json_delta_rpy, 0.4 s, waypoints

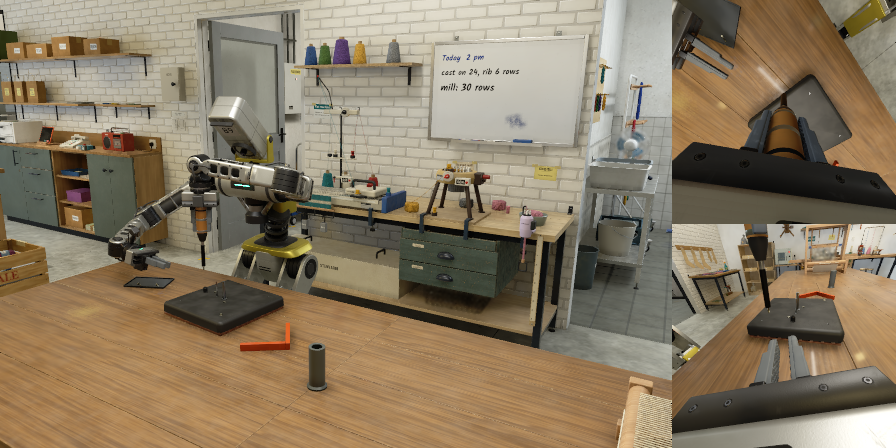R 456 -50 102, -15 97 -18, 97 18 17, 14. L 399 79 238, 1 -1 -100, -55 83 -1, 35. Base. Camera 1606 1366 666, -82 -52 -24, -54 84 0

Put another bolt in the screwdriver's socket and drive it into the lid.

{"right": {"position": {"x": -6.9, "y": -8.6, "z": -3.5}, "rotation": {"roll": -3.6, "pitch": -11.0, "yaw": 13.2}}, "left": {"position": {"x": -41.0, "y": 56.0, "z": -22.5}, "rotation": {"roll": 0.1, "pitch": 0.2, "yaw": 0.0}, "grip": 0.23}}
